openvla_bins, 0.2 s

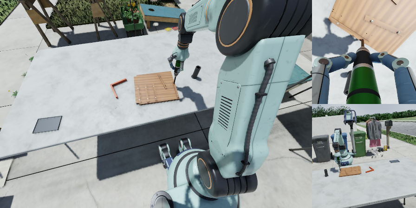R 136 -229 669, -1 47 88, -23 -86 46, 28, tips 0 -24 146, 18 10 146, -18 11 146. Base. Head -14 62. Camera 650, 0 -47 -88

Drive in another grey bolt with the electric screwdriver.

128 129 129 128 128 128 24 128 128 128 128 128 128 128 128 128 128 128 128 128 128
